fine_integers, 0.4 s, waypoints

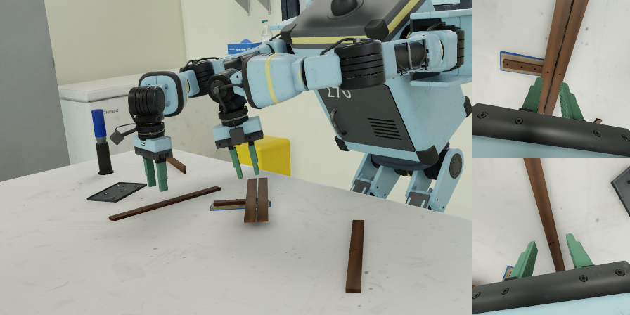R 663 -162 58, 0 0 -100, -5 -100 0, 50. L 519 20 87, -12 10 -99, -74 66 16, 29. Base. Camera 1343 1047 453, -59 -77 -24, -78 63 -8
66350,-16180,5829,-31399,820,70,5000,51950,2034,8692,12530,-27948,-2190,2939,0,0,0

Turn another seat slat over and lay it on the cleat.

68328,-16209,1367,-31400,819,69,4600,51950,2035,8691,12531,-27949,-2190,2939,5,4,0
